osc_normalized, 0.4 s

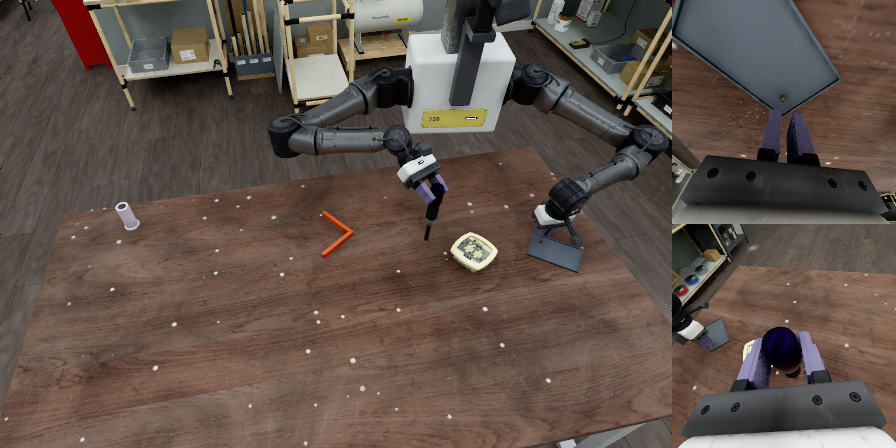R 493 -135 1028, 74 52 -43, 57 -82 0, 37. L 441 232 811, -14 -2 -99, 12 -99 0, 12. Base. Camera 1287 -385 1824, -66 -1 -75, 1 100 -2

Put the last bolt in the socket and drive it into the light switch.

[0.000, 0.000, 0.000, 0.000, 0.000, 0.000, 0.42, -0.006, 0.006, -0.021, 0.000, 0.000, -0.007, 0.74, 0.000, 0.000, 0.000]
